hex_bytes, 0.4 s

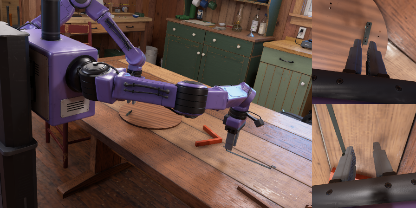R 362 577 1060, 0 100 1, -54 0 -84, 34. L -50 563 1361, 0 100 0, -96 0 28, 14. Base. Camera 639, 5 38 92, 99 -12 0

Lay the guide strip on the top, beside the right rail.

6FE6297BB7FA7FB848997800800800800800800D9D800800800
